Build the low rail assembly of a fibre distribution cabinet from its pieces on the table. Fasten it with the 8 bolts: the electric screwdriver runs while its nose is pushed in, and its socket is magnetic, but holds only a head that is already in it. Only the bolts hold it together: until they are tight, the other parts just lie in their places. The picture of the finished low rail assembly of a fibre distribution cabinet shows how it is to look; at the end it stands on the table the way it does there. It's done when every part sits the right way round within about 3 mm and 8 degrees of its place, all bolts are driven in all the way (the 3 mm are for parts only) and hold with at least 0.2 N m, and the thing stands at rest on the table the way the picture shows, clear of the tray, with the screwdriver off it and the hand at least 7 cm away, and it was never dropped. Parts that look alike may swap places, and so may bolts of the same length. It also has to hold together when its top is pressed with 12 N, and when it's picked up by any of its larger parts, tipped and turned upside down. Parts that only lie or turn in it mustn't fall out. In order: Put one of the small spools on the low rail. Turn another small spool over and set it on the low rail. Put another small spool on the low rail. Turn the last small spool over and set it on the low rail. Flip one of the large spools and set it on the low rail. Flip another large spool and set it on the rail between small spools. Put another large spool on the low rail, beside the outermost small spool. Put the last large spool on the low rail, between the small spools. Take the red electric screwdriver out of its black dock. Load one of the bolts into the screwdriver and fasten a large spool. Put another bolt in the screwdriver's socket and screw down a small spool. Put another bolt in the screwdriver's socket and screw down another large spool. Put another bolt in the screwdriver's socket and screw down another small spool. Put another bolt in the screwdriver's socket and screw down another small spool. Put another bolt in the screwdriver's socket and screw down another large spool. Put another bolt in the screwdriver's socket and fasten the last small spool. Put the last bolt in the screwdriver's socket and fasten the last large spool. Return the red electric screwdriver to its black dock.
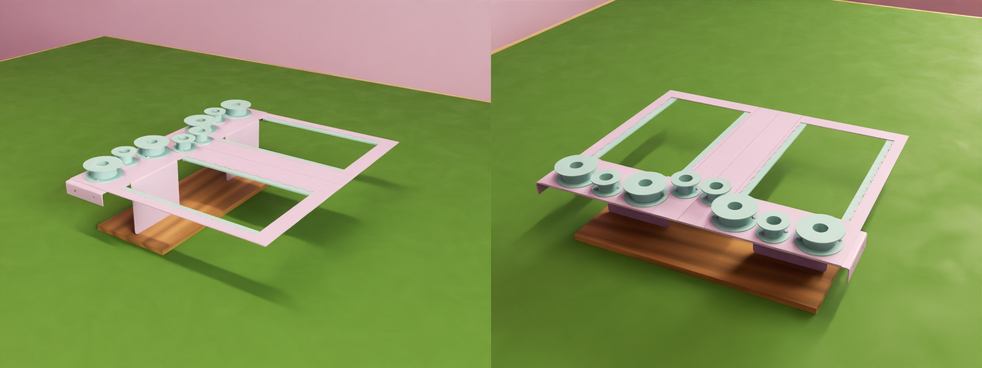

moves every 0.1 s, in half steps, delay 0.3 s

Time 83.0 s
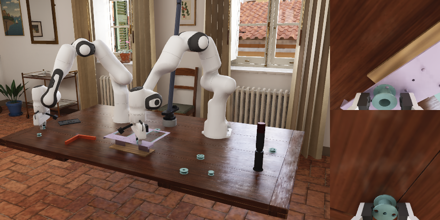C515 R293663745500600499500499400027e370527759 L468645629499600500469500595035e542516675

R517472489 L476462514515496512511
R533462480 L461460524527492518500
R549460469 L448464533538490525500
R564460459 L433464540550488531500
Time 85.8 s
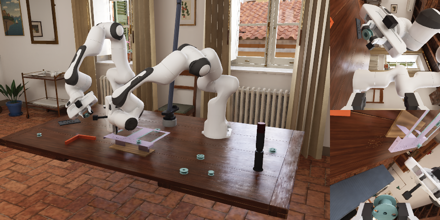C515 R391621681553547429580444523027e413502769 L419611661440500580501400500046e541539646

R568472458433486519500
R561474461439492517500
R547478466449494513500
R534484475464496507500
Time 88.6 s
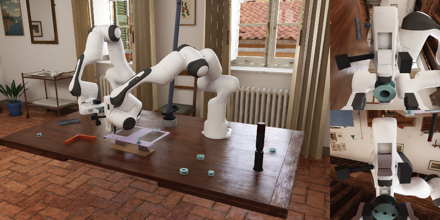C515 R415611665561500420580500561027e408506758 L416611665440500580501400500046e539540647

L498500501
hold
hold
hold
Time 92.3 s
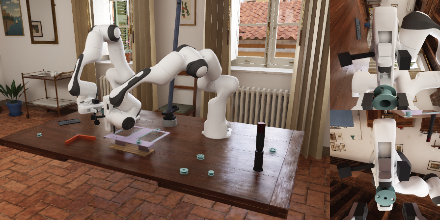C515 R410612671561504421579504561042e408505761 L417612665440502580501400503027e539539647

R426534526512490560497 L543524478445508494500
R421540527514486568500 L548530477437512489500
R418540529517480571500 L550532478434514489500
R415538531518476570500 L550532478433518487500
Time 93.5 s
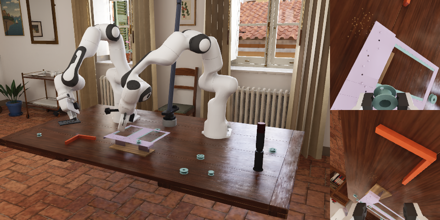C515 R359634691527591468491535593044e406505763 L448630649478593530512472595027e545515673

R408534531528462534500 L533528485467522479500
R403534535524470528500 L524524489477516484500
R402534530517480518500 L514522495487508492500
R403534527510488510500 L504516499495504496500
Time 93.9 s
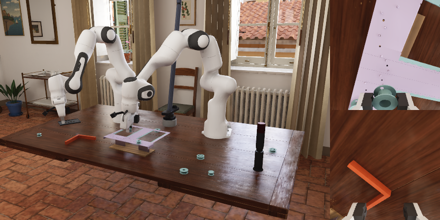C515 R342640696508599492458511590044e400509757 L456635644496600506526495596027e544514678

R404538529 L501512502
R405540531 L498506501
R409540533e447544483
R416536530
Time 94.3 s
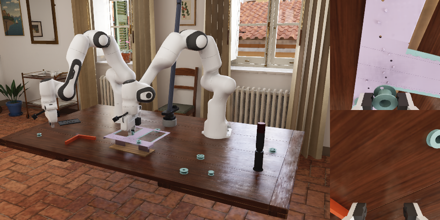C515 R321647703500600501448499586044e390516751 L458639644500600501530499595027e542515678

R434532523
R454528517 L500500500
R477524509
R491518504
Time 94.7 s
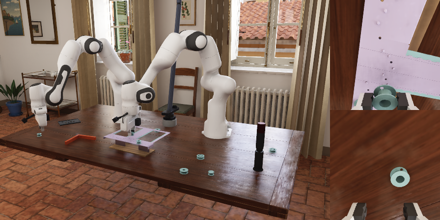C515 R302655709500600501448499586044e379525748 L457639644500600501530499595027e542515678

R497512499
R499508498
hold
hold
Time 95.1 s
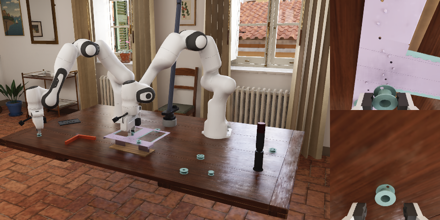C515 R300659710500600501449499586044e376528748 L457639644500600501530499595027e542515678

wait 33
R501500502500502500500 L500502500
R501500502500506500500 L501506502
R501500502500512500500 L501512502
R503500501500520500500 L501518502
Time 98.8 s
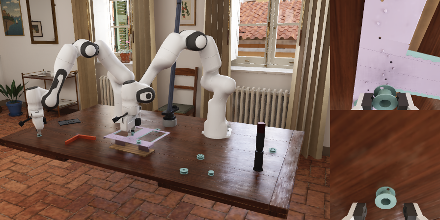C515 R300659710500600500449499586044e376528748 L457639644500600501530499595027e542515678

R501500502500528500500 L500520500
R500500500500532500500 L500518500
R500500500500534500500 L500514500
R502500499500536500500 L500512500
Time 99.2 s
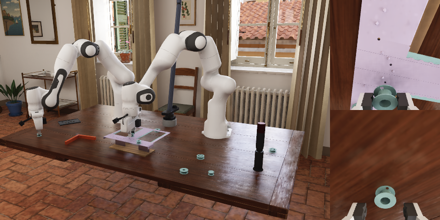C515 R300659710500600500459499591044e376528747 L458642644500600501530499595027e540516677

R500500500502536499500 L500510500
R500500500502536499500 L500506500
R500500500500536500500 L500502500498500501515
R500500500501536502500 L500502500500500500508
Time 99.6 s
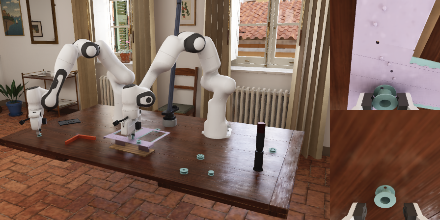C515 R300659710500600500485500599044e378529745 L458645644500600501530499595027e539518677

R500502500500536500500 L500500500500500500500
R500500500500534500500 L500500500
R500500500500534500500
R501500497500536500500
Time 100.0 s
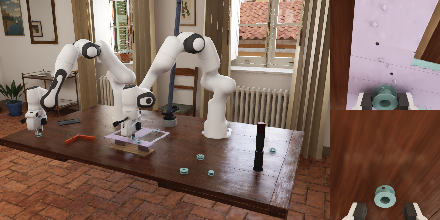C515 R300659710500600501513499599044e379529743 L458646644500600501530499595035e538518677

R500500500500536500500
R500500500500536500500
R500500500500534500500
R500500500501534502500
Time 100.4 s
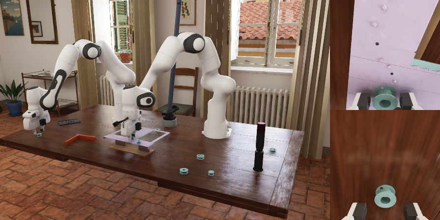C515 R300659710500600500542499591044e380529741 L458646644500600500530500595035e538518677

R498500501501536502500
R500500500502536499500
R498500501500536500500
R502498499500534500500
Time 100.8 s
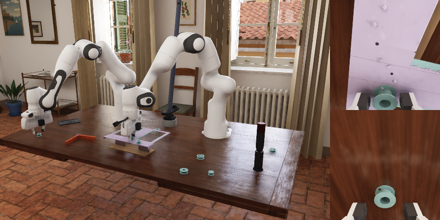C515 R300659710500600501562500578044e381530740 L458646644500600500530500595035e538518677

R502500499500536500500
R500500500500536500500
R500502500500536500500
R500500500500534500500
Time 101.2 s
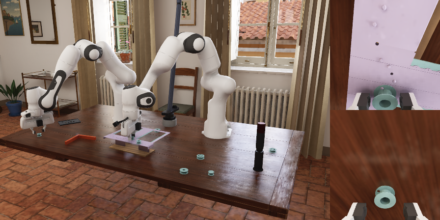C515 R300659710501600501581499559044e383530738 L458646644500600500530500595035e538518677

R500500500500534500500
R500500500500536500500
R501500497500536500500
R498500501500536500500
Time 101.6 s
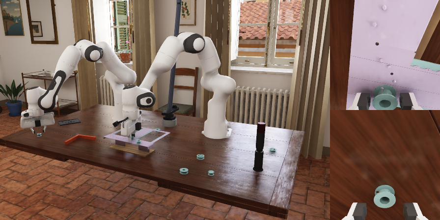C515 R300659710501600500594499535044e384531736 L458646644500600500530500595035e538518677

R498500501500534500500
R500500500502534499500
R502500499502536499500
R500500500500536500500
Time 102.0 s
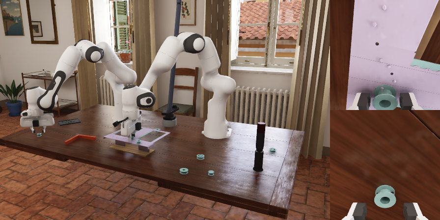C515 R300659710501600500600499504044e385532735 L458646644500600500530500595035e538518677

R500500500500536500500
R498500501500536500500
R500502500500534500500
R502500499501534502500
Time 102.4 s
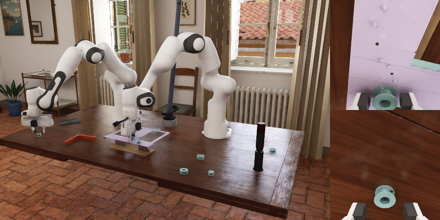C515 R300659710501600500598499480044e386532733 L458646644500600500530500595035e538518677

R500500500501536502500
R500500500500536500500
R500500500500536500500
R502500499500534500500
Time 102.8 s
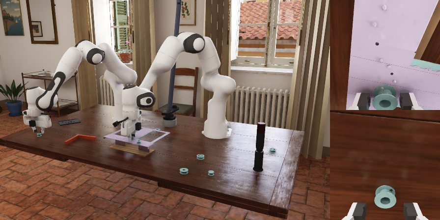C515 R300659710500600500589500455044e388533731 L458646644500600500530500595035e538518677

R500500500500534500500
R498500501500536500500
R500500500500534500500
R500500500500530500500
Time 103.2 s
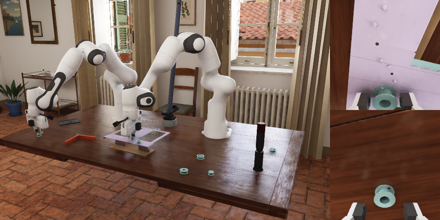C515 R300659710500600500574500432044e389534730 L458646644500600500530500595035e538518677

R500500500500522500500
R500500500500514500500
R500500500500508500500
hold
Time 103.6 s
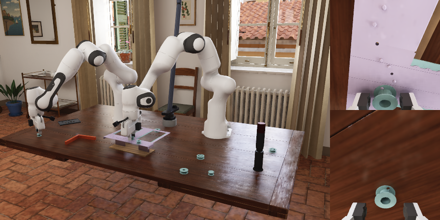C515 R300659710500600499555500416044e390535728 L458646644500600500530500595035e538518677

hold
hold
hold
hold
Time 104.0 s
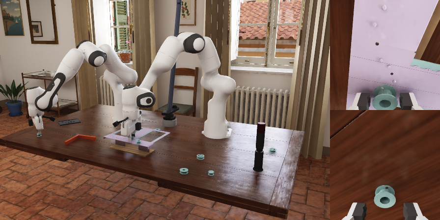C515 R300659710500600499551500414044e390535728 L458646644500600500530500595035e538518677

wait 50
R500502500
R500504500
R500508500
R502512499
R502514499
R500514500
R500510500
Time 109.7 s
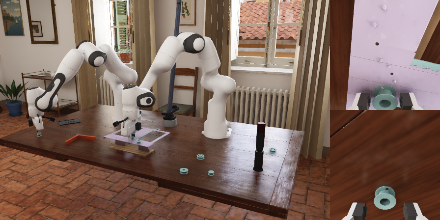C515 R300660710500600499550500414044e389536728 L458646644500600500530500595035e538518677

R500508500500500500479
R500504500
hold
hold
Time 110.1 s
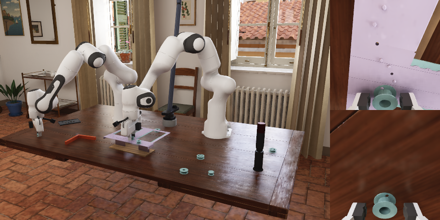C515 R300663710500600499551499414044e389537727 L458646644500600500530500595035e538518677

hold
R500500500500500500495
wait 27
L500498500
R500498500 L498494501
R500496500 L498486501
R500492500 L498478501
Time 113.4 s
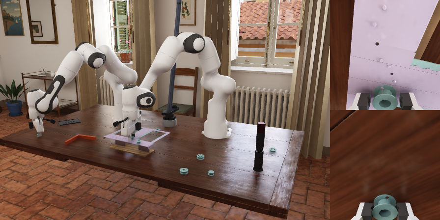C515 R300663710500600499550500414027e389538727 L458646644500600500530500595035e539518677

R505484497500498500500 L505474497500502500500
R511476495500494500500 L514476488500508500509
R525468488500484500500 L529480475500516500500
R544466482502474499500 L548486467502526499500
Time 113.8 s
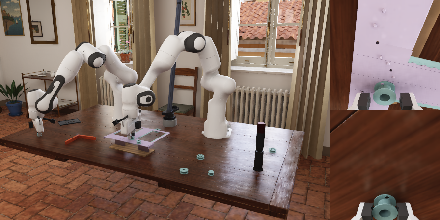C515 R300662710500600499551500414027e389536728 L457642644500600500530500595035e541516678

R563464472502462499500 L565488453500534500500
R579466466502452499500 L578494444500542500500
R587472460500446500500 L587498439500544500500
R591482455500442500500 L588502441502546499500
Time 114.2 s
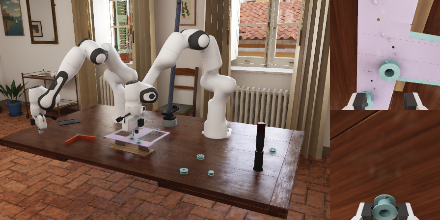C515 R307655707500600500563500422027e396528731 L465638639500600500545500590044e547512677

R594490453501440497500e540472516 L582506439500546500500
R597490454501440497500 L580508436499546498500
R595488458500442500500 L580510436499546498500
R593488459500442500500 L581510438500546500500
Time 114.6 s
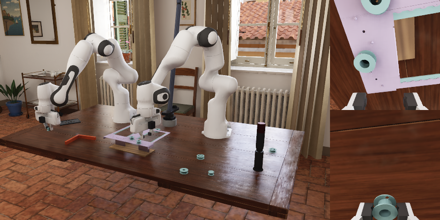C515 R326650698500600500589500455027e405520735 L483638626500600501572500569044e555509674

R593490459500440500500 L581514441500544500500
R592490457499440498500 L578516444500544500500
R593488456499442498500 L578518444500544500500
R596486459502442499500 L583520441499542498500
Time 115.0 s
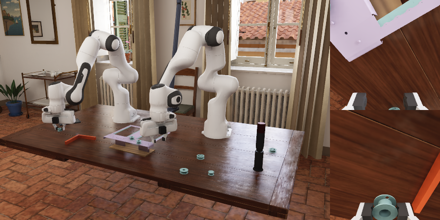C515 R349647688500600500600500504027e412515740 L502641611500600500593500536044e561509670

R598484463500440500500 L585520440499534498500
R598484463499440498500e528488517 L581520441500524500500
R595484462499442498500 L581518441500516500500
R593484466502442499500 L582522442
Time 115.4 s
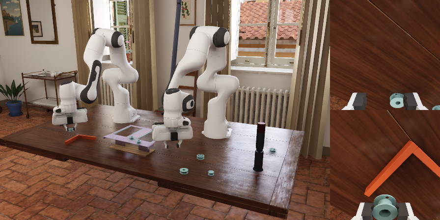C515 R367645680500600501591500542027e417511744 L517644600500600500600500508044e566511663

R591486463502442499500 L585520440499502498500
R589488457500440500500 L585522440e519520468
R591488455499440498500 L581522441
R595488455499442498500 L574524445
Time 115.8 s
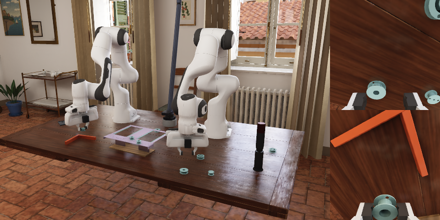C515 R387642672500600501564499577027e422509747 L535649587500600501600500497044e572514656

R598488455500442500500 L562524453
R596490457500440500500 L549524465
R592492457499442498500 L530520477
R589494457499446498500 L515516490
